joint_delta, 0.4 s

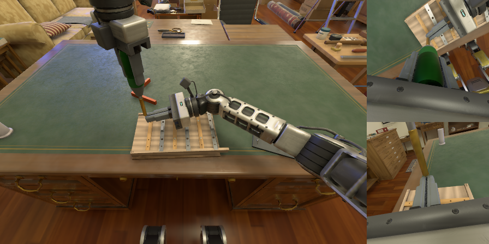R joints 49 19 -65 76 -50 51 -84, 436 105 103, -17 97 -17, 99 17 0, 2. L joints 108 33 -91 98 -74 97 23, 432 117 256, 0 0 -100, -68 -73 0, 38. Torso joints 351. Base. Head 0 50. Camera 117 0 460, 64 0 -77, 0 -100 0

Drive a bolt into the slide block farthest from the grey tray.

R500500501500501500499499 L486500518497491512321462 E500500
